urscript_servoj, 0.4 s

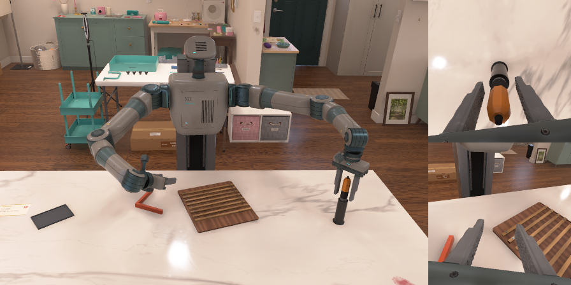R joints 79 33 -80 67 -41 113 -103, 549 -171 902, -76 45 -47, 51 86 0, 56. L joints 100 49 -100 54 -83 92 -47, 719 544 900, 0 0 -100, -79 -62 0, 56. Torso joints 585. Base. Camera 1933 -154 1775, -88 12 -45, 12 99 3
servoj([1.3770, 0.5741, -1.3979, 1.1687, -0.7132, 1.9645, -1.7993]) # right
rq_move(143) # right
servoj([1.7445, 0.8472, -1.7416, 0.9383, -1.4550, 1.5986, -0.8224]) # left
rq_move(144) # left
set_torso([0.585])
set_base([0.000, 0.000, 0.0000])

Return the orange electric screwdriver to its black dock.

servoj([1.8002, 0.8306, -1.7323, 0.9037, -1.4548, 1.6655, -0.8390]) # left
set_base([0.000, 0.000, 0.0001])
